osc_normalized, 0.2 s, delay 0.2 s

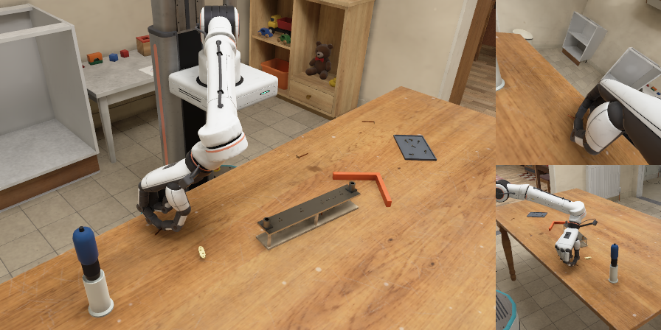R 520 -569 20, 4 -13 -99, -94 -35 1, 0, tips 24 57 154, 27 74 156, 10 63 94, -14 59 84, -31 58 76. Base. Camera 1223 -973 717, -60 58 -55, 69 73 1

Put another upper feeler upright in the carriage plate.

[0.049, 0.065, 0.045, 0.043, -0.076, -0.042, 1.00, 0.000, 0.000, 0.000, 0.000, 0.000, 0.000, 0.000, 0.000, 0.000, 0.000, 0.000, 0.000, 0.000, 0.000, 0.000, 0.000, 0.000, 0.000]
